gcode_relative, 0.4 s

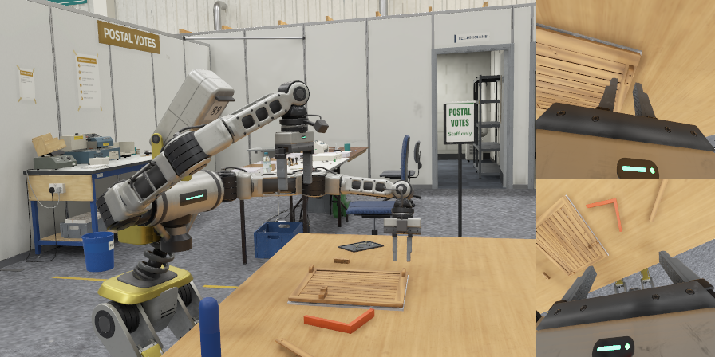R 463 -37 362, 0 0 -100, 0 -100 0, 110. L 561 433 71, 6 -26 -96, 96 28 -1, 28. Base. Camera 1131 -1208 529, -53 84 -12, 85 53 -4

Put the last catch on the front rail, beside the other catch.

T2 G91 G1 X-61.6 Y29.0 Z13.3 A-8.8 B1.8 C-3.3 S68.1
